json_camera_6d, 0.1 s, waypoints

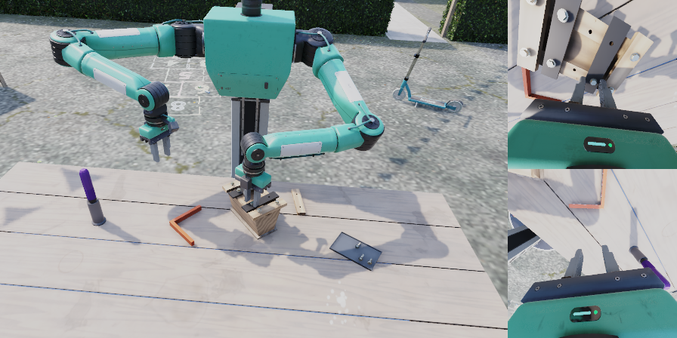R -303 -47 1144, -4 81 59, -56 47 -68, 37. L -6 103 1147, -4 80 60, 78 40 -49, 26. Base. Camera 1659, 4 -81 -59
{"right": {"position": [-0.303, -0.047, 1.144], "rotation": [0.829, 0.355, -0.432, -0.558, 0.473, -0.682], "gripper": 0.037}, "left": {"position": [-0.006, 0.103, 1.147], "rotation": [0.630, -0.445, 0.637, 0.776, 0.399, -0.489], "gripper": 0.026}, "base": [0.000, 0.000, 0.000]}

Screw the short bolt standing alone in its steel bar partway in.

{"right": {"position": [-0.303, -0.046, 1.144], "rotation": [0.829, 0.356, -0.432, -0.558, 0.473, -0.682], "gripper": 0.037}, "left": {"position": [-0.007, 0.103, 1.147], "rotation": [-0.007, -0.591, 0.807, 0.999, 0.027, 0.028], "gripper": 0.026}, "base": [0.000, 0.000, 0.000]}
